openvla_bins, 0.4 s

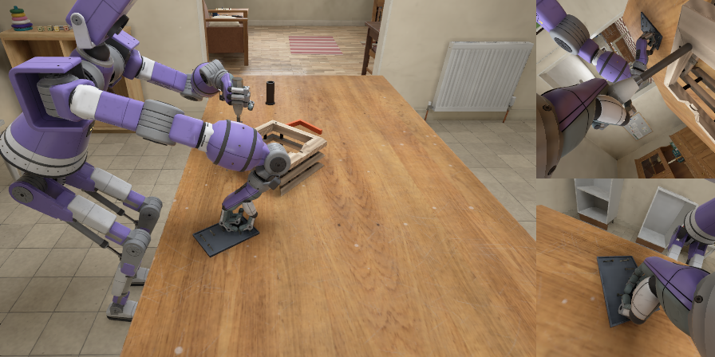R -78 143 934, 4 95 32, -100 3 4, 0, tips 18 38 106, 19 55 107, 7 43 74, -10 40 66. L -31 -236 1053, 95 23 -20, 30 -56 77, 0, tips 36 -65 102, 20 -37 69, 6 -36 68, -9 -32 64. Base. Camera 638, 1 -83 -56

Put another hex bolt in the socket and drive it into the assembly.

128 127 128 128 128 128 0 128 130 128 128 127 128 128 128 128 128 128 128 128 128 128 128 128 128 0 128 128 128 128 128 128 128 128 128 128 128 128 128 128 128
